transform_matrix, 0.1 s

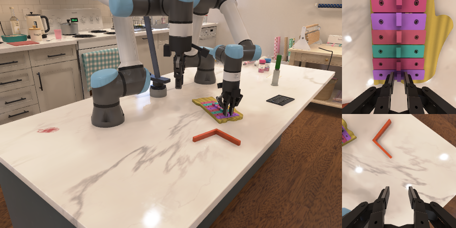R 449 -400 262, 0 0 -100, 50 -86 0, 42. L 478 -51 45, 0 0 -100, 50 87 0, 21. Camera 979 -1115 516, -57 72 -39, 78 62 1
right matrix: 0.864 0.503 -0.003 0.449 0.503 -0.864 -0.001 -0.400 -0.003 -0.001 -1.000 0.262; gripper: 0.042
left matrix: -0.868 0.497 0.001 0.478 0.497 0.868 0.004 -0.051 0.002 0.004 -1.000 0.045; gripper: 0.021

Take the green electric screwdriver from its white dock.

left matrix: -0.868 0.496 0.000 0.478 0.496 0.868 0.005 -0.052 0.002 0.004 -1.000 0.052
